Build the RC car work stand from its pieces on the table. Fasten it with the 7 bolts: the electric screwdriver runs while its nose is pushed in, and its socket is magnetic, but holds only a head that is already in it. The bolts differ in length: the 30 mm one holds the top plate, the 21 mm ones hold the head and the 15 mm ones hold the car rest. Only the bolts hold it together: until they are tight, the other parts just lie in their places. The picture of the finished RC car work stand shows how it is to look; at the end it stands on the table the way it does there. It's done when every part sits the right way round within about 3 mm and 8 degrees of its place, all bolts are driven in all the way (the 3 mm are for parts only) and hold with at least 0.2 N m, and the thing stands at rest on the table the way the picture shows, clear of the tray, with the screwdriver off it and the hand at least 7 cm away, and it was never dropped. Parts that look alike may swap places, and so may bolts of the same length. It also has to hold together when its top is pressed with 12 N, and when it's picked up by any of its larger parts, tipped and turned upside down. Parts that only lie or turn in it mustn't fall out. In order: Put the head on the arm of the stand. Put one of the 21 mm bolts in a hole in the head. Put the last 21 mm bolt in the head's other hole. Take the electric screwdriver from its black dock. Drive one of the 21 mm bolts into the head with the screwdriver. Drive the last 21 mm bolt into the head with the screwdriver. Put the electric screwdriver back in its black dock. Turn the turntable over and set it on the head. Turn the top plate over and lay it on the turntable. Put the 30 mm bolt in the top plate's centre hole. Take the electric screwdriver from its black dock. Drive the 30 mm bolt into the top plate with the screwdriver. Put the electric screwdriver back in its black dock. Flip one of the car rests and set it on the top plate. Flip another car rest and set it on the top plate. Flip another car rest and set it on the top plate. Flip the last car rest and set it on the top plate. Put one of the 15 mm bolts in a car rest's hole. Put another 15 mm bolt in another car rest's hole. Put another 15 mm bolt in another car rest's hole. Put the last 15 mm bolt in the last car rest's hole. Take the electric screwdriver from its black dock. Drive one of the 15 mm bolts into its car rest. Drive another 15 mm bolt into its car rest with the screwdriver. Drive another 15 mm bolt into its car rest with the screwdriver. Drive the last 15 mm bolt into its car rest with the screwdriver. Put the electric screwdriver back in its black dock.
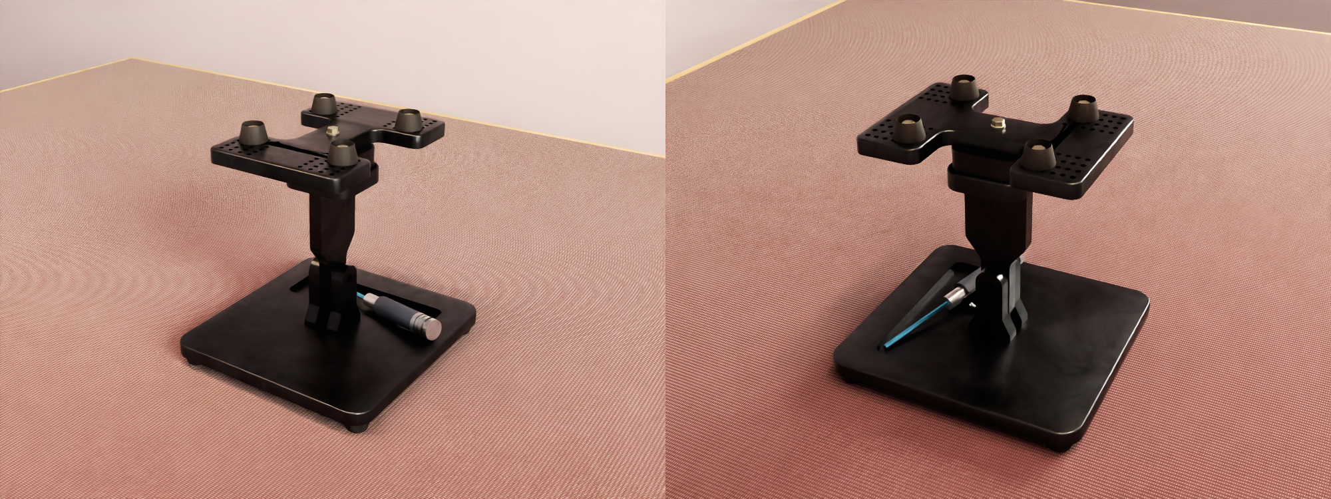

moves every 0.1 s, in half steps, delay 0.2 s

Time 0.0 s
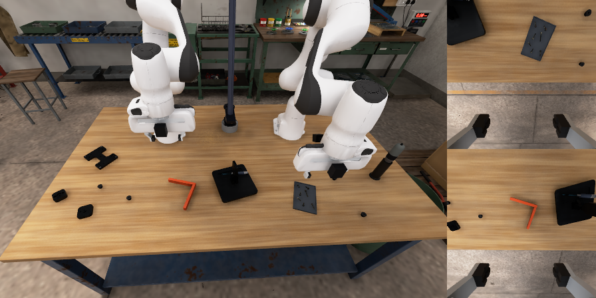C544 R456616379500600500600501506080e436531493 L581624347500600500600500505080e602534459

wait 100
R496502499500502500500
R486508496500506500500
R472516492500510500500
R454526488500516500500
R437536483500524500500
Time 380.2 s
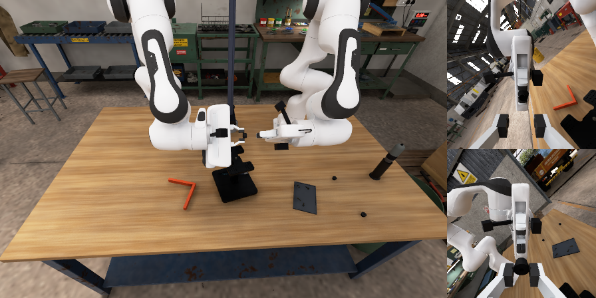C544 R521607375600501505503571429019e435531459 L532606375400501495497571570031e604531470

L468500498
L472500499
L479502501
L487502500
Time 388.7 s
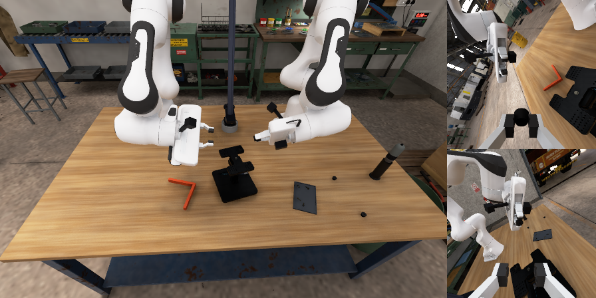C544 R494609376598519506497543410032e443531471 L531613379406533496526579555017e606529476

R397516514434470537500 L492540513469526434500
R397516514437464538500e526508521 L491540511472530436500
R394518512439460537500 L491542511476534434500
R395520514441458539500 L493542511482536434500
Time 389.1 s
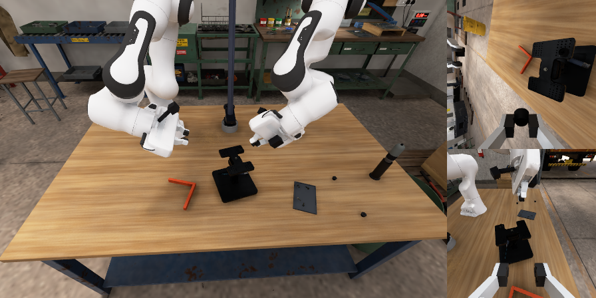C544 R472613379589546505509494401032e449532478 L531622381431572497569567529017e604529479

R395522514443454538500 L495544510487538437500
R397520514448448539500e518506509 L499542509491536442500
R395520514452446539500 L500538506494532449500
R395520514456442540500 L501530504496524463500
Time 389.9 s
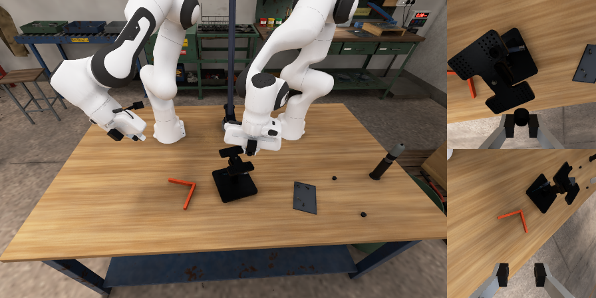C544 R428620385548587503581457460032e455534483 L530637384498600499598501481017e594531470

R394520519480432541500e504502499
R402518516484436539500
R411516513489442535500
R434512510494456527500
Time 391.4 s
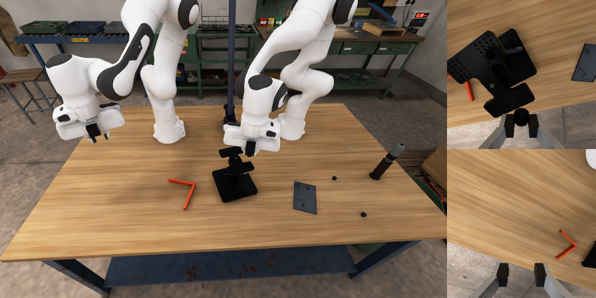C544 R390627391499600500588501547032e454534483 L530638385500600499598500480017e593532469

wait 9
L500508500
L500518500
L500532500
L500538500
L502536499
L502528499
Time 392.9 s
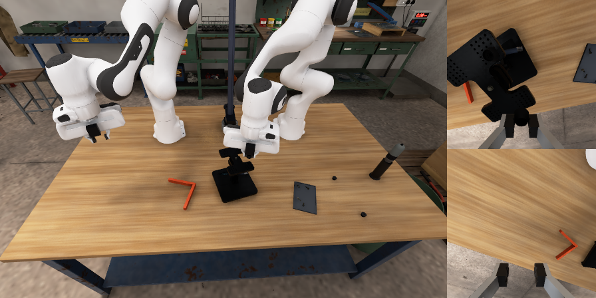C544 R390627391499600500588501547032e454534483 L530641384500600500598500480017e592532468

L500518500
L500514500
L499512498
L500510500
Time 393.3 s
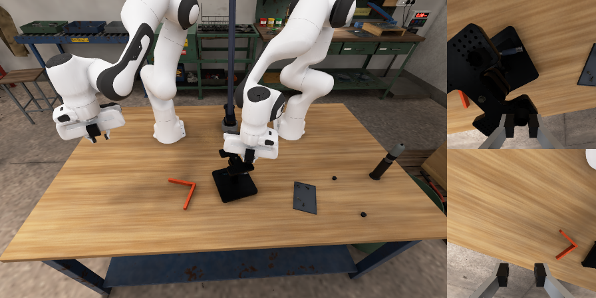C544 R390627391499600500588501547032e454534483 L530647384500600500598500480017e590533465

L500506500
L500504500
hold
hold
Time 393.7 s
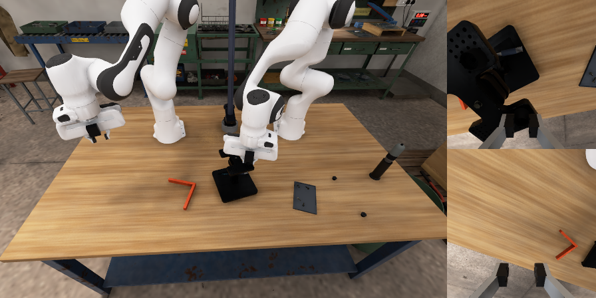C544 R390627391499600500588501547032e454534483 L530650384500600499598500480017e589534464

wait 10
L500502500500500500514
L500502500500500500511
hold
hold
hold
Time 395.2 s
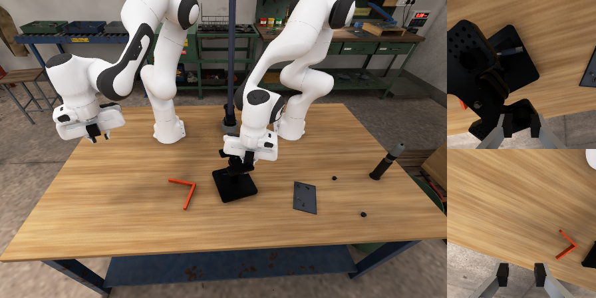C544 R390627391499600500588501547032e454534483 L530650384500600499598500480028e589534464

L500494500
L500488500
L499476498
L499464498
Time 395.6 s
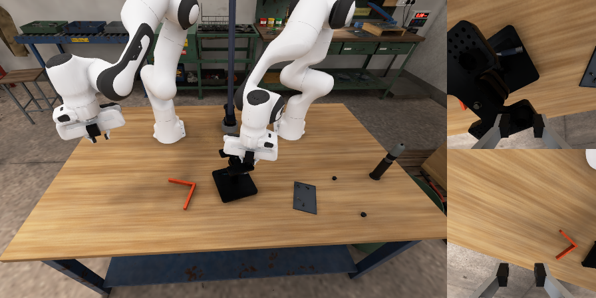C544 R390627391499600500588501547032e454534483 L530649384500600499598500480028e589534464

L500456500
L500456500
L500464500
L500476500
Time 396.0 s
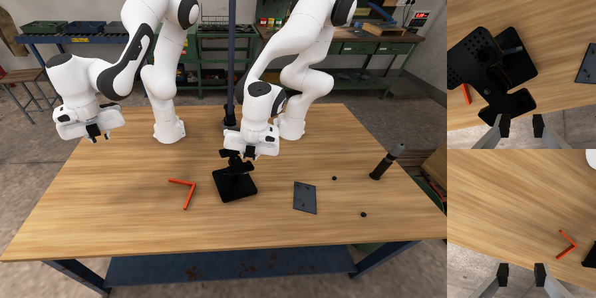C544 R390627391499600500588501547032e454534483 L530642384500600499598500480028e591532467

L500488500
hold
hold
hold
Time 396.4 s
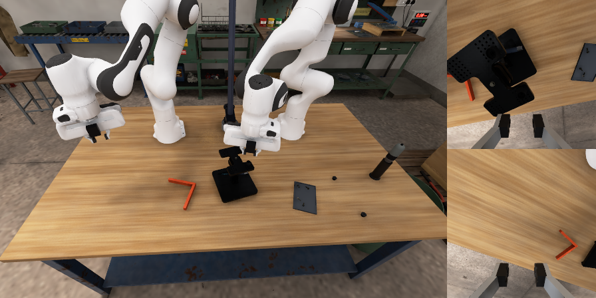C544 R390627391499600500588501547032e454534483 L530637384500600499598500480028e593532469

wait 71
L504498499
L510494499
L523492494
L542490488500498500500
L564494483500496500500
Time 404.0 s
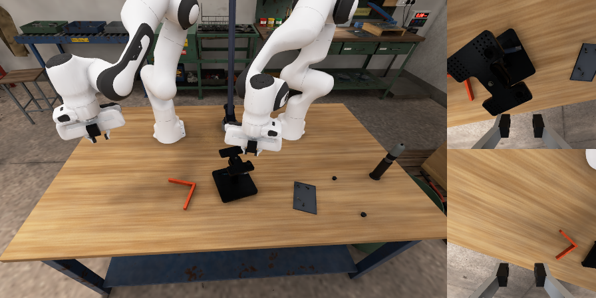C544 R390627391499600500588501547032e454534483 L531637384500600499598500480028e594531470

L580502480500494500500
L589512476500494500504
L595518474500494500500
L595522474500494500500
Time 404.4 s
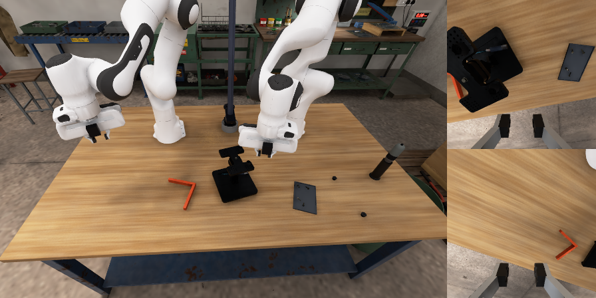C544 R390627391499600500588501547032e454534483 L545636380500600499598500483028e597530472

L595524474499494498500
L593526475499494498500
L594528477502492499500
L593528475500492500500
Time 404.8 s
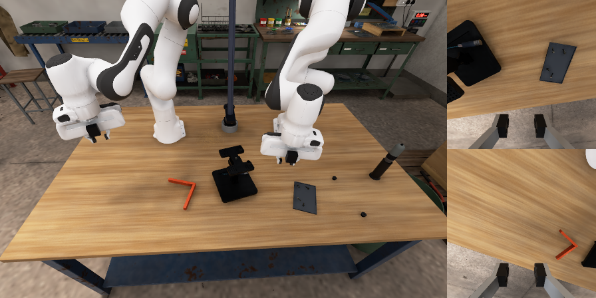C544 R390627391499600500588501547032e454534483 L565641375500600499599500486032e601530472

L591530476500494500500
L589532476499494498503
L591532476499494498500
L591534476500494500500
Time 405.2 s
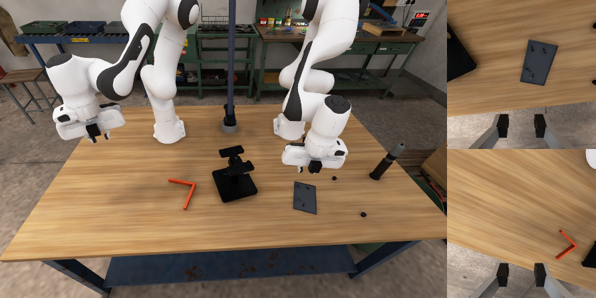C544 R390627391499600500588501547032e454534484 L582646370500600500600500490032e602531468

L591534476500494500496
L591536476499492498497
L589538476499492498500e497518454
L588542479500494500500
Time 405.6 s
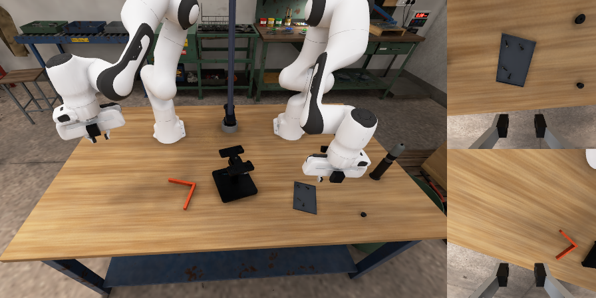C544 R390627391499600500588501547032e454534484 L604654365500600500600500495031e604533460

L587540477500494500500
L589540476499494498500
L587540477499494498500
L585544478497494499500
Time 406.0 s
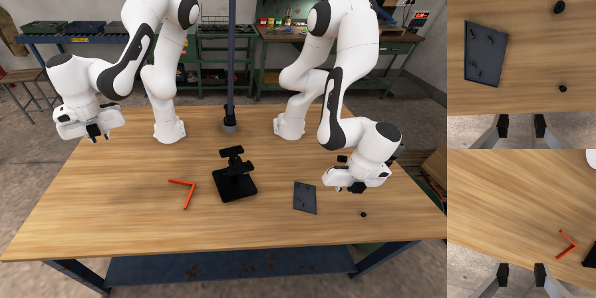C544 R390627391499600500588501547032e454534484 L623663360500600501600500500032e604537450

L583548478498494501500
L576550481500494500500
L566546482499494498500
L550540485499496498500
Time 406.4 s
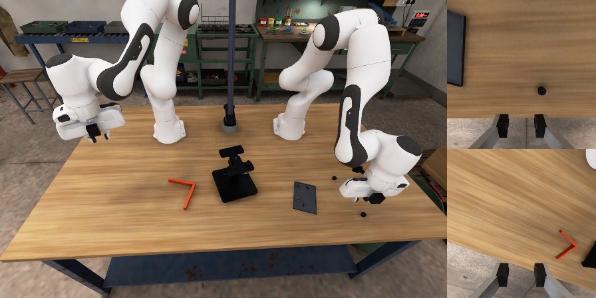C544 R390627391499600500588501547032e454534484 L640672355499600500600501504032e607544439

L531530492
L518520496
hold
hold
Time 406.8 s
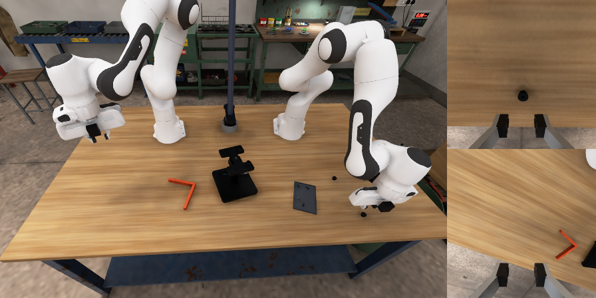C544 R390627391499600500588501547032e454534484 L650680353500600501600500506032e611551431

L499500498498498501500
hold
L500500500
hold
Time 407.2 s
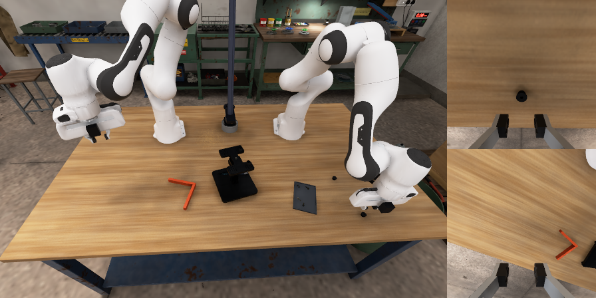C544 R390627391499600500588501547032e454534483 L650681352500600500600500507032e612552430

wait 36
L500502500
L500508500
L500518500
L499532498
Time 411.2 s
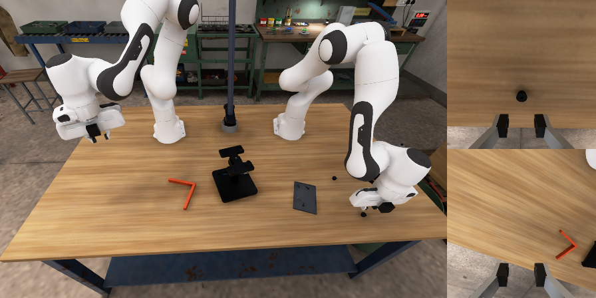C544 R390627391499600500588501547032e454534483 L650681352500600500600500507032e612552430

L499540498
L499542498
L501534497
L500522500
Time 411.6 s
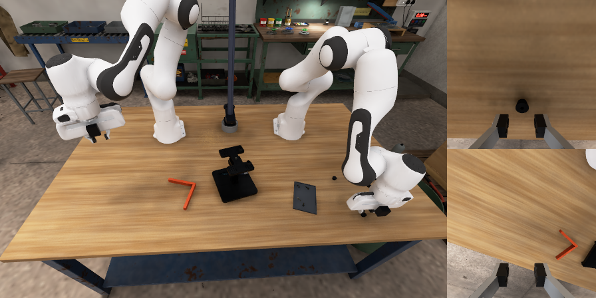C544 R390627391499600500588501547032e454534483 L650688352500600500600500507032e612555427

L500510500
hold
hold
L500500500500500500496
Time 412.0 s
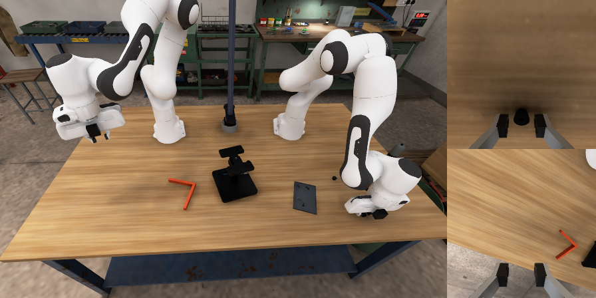C544 R390627391499600500588501547032e454534484 L650692352500600500600500507032e613558424

hold
hold
L500500500500500500496
hold
L500500500500500500496
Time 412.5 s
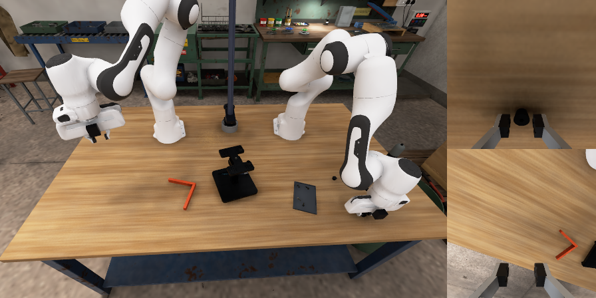C544 R390627391499600500588501547032e454534483 L650692352500600500600500507028e613559424

hold
L500500500500500500496
hold
L500500500500500500496
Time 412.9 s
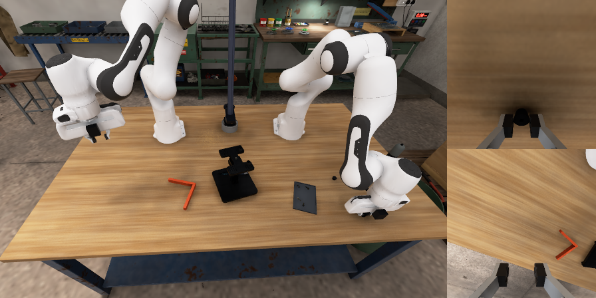C544 R390627391499600500588501547032e454534483 L650692352500600500600500507020e613559424

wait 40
L500498500
L496490501
L490476501499502504500
L477458499499506509500
R502498499 L465446501499508515500
R509494497501502497500 L446434501499512523500
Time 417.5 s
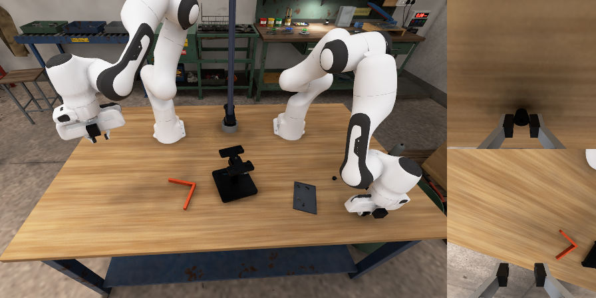C544 R390627391499600500588501547032e454534483 L649689352499600500600501506019e613557426

R521488493502504493500 L434428503499514530500
R538484487502510487500e503502501 L423428505496516533500
R557480481503516478500 L421432503494516534500
R576480475505522471500 L418436502494516534500
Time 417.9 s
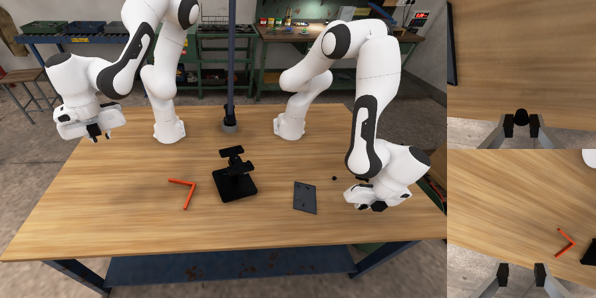C544 R393626390502600501589498546032e454534484 L639677352484599499599516498019e614548434

R589482470506526466500 L414438501494516534500
R597482467509528463500e484494491 L412440502492514532500
R599482467510528461500 L412440502492514532500
R599486467513526462500 L410442503492514532500
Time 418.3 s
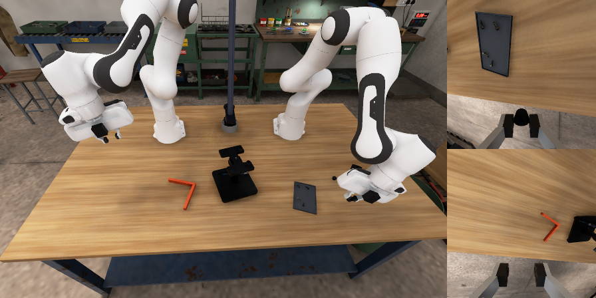C544 R405623386517598502593483534032e453533484 L624665353464593498593535487019e614542443

R599488467513526462500 L410444503490514533500
R599490469514524461500 L408446503488514534500
R597488469516524461500e477494476 L408446503488512534500
R597490469519522462500 L408448503488512534500
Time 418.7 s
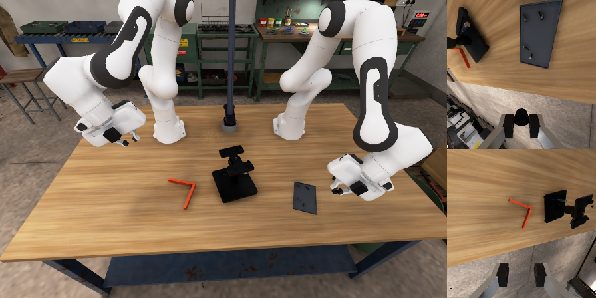C544 R425619380543590503590457512032e448532481 L605652353444583497581553475019e613538449

R597490467519522462500 L408448502488510534500
R597492469521520461500 L407450500486510534500
R597490469523520463500 L407450500484510533500
R597490467525518462500 L408452502484508533500
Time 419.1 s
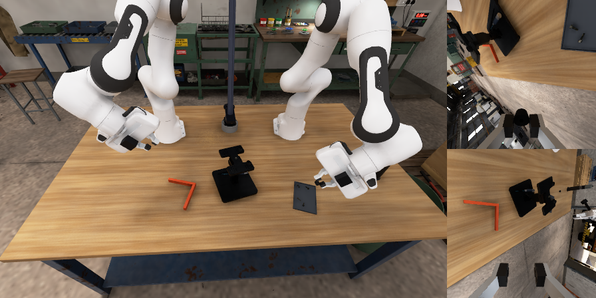C544 R448617372568573504573433488032e443530476 L584640354424565496562569462019e610536453

R597492467525516462500 L408452502486508532500
R597494467526516464500 L406454502484508535500
R598492471526514464500 L406452502484506533500
R596492472528512463500 L406452502484504533500
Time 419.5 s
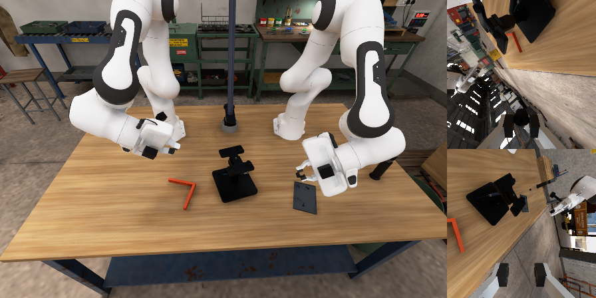C544 R469615366585552506551420467032e435530467 L565630354411546495542576450019e608536454

R596492472528510463500 L406454502484504533500
R598492471528508463500 L406458502482504534500
R595494476528508465500e461526427 L406462502483502531500
R584496480526506470500 L416468501486500528500
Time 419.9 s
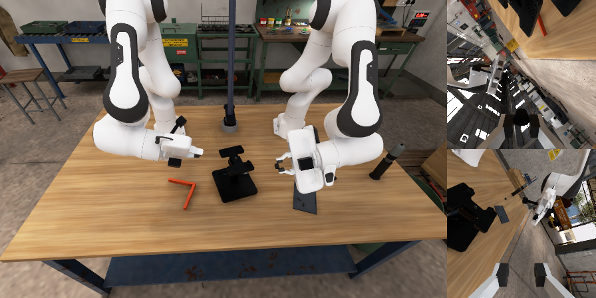C544 R489613360596528506526420447032e427532455 L545620355403524495522576439019e606536453

R569494485519504475500 L429474501489500523500
R549498490513502483500 L449482500493500517500
R530500494508502491500 L468490500497500509500
R513500496503502497500 L487498498
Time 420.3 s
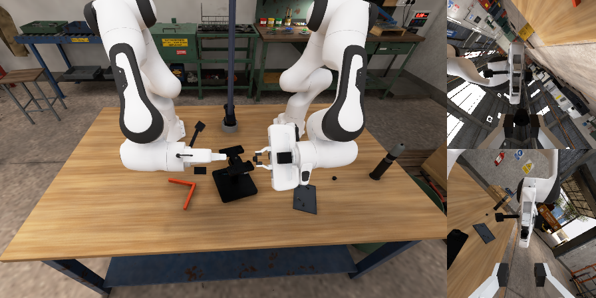C544 R507612355600505506508427432032e421537441 L527613355400505495507572431019e603538450

hold
hold
hold
hold
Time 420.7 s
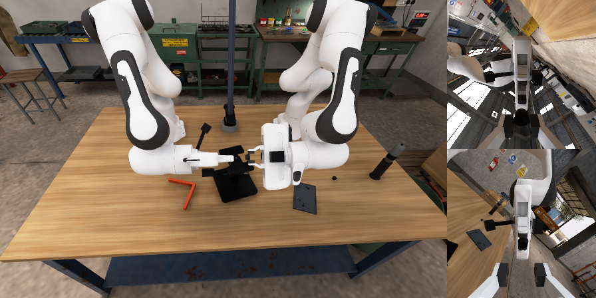C544 R511612355600501505504429430032e420539438 L523611355400500495504571430019e602538449

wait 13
R504498501
R513498500
R523498501
R532498500
R536496501
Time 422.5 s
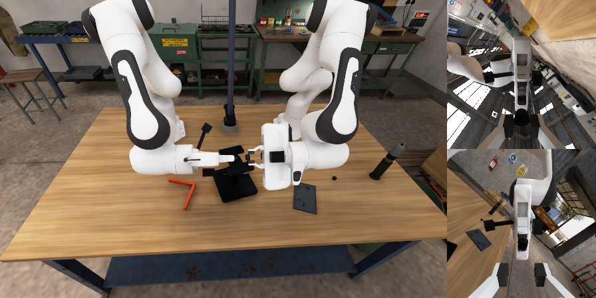C544 R512612355600501505504429430032e420539438 L523612355400500495504571430019e602538449

R534498501
R528500501
R522500501
R515498501
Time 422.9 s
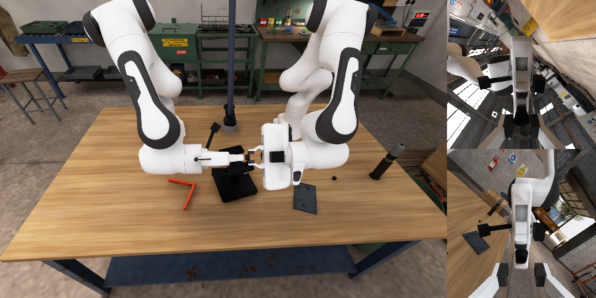C544 R519611355600501505504429430032e421540436 L523612355400500495504571430019e602538449

hold
R502500499
R502500499500500500496
hold
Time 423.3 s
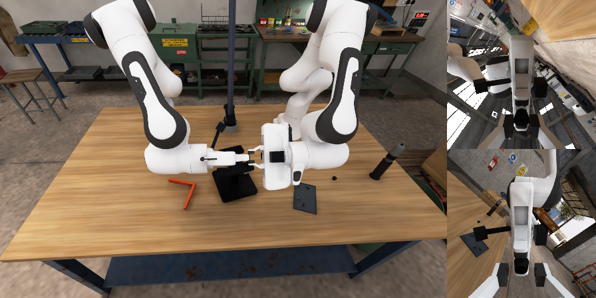C544 R522611355600501505504429430032e422541435 L523611355400500495504571430019e602538449

R500500500500500500496
R500500500500500500496
R500500500500500500496
R500500500500500500496
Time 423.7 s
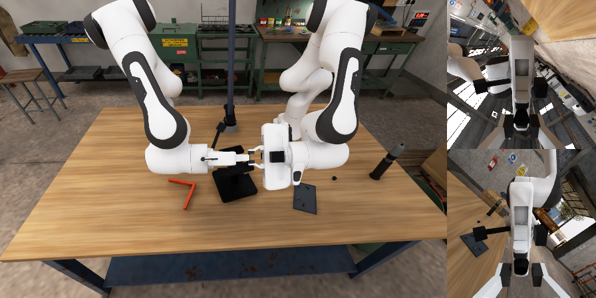C544 R523611355600501505504429430025e422541435 L523612355400500495504571430019e602538449

R500500500500500500496
R500500500500500500496
R500500500500500500496
hold
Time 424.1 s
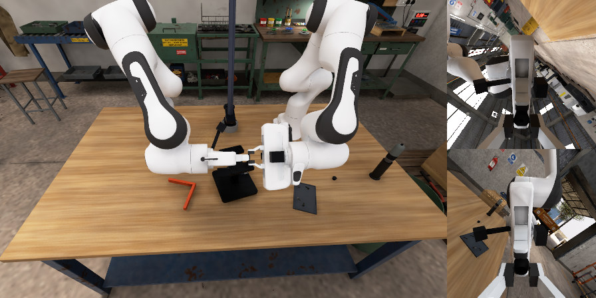C544 R523611355600501505504429430018e422541435 L523611355400500495504571430019e602538449

R500500500500500500496
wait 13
L500500500498500501515
L500500500498500501513
hold
hold
hold
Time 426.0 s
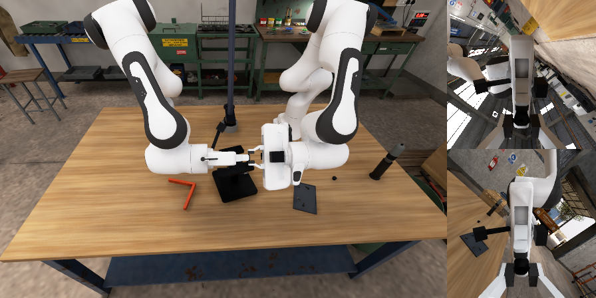C544 R523611355600501505504429430017e422541435 L523612355400500495504571429028e602538449

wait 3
L504500499
L508500499
R497500499 L517500501
R491500499 L528498501
R483500499 L537500502
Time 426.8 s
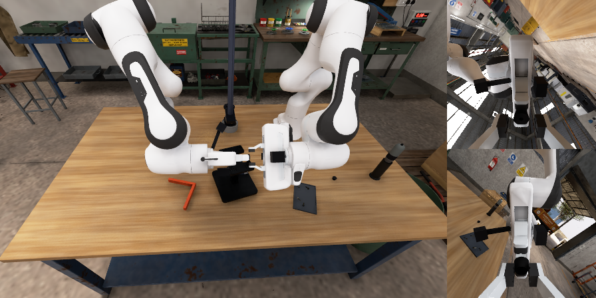C544 R523611355600501505504429430017e422541435 L524612355400500495504571429032e603538449

R472500499 L539500502
R470500498 L532500502
R474500498 L522500501
R485500501 L513500500
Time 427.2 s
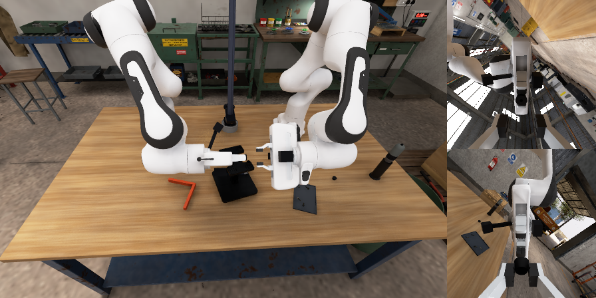C544 R519611355600501505504429430017e422540436 L531612355400500495504571429032e604537450

hold
hold
hold
hold
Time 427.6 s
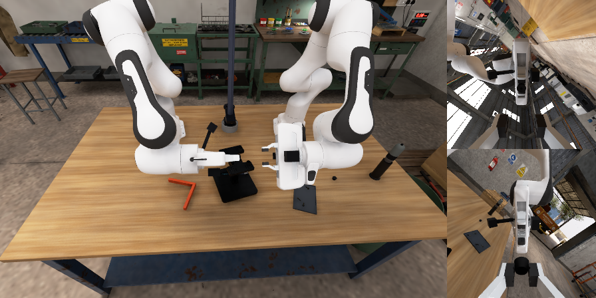C544 R516611354600501505504429430017e421540437 L534611355400500495504571429032e605537451

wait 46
R498500501 L503502501
R495502504500500506500 L511502503501500497500
R488504508499500515500 L525506506500500494500
R485508518496500531500 L547512509498500488500
R481512525494498544500 L565520516498500482500
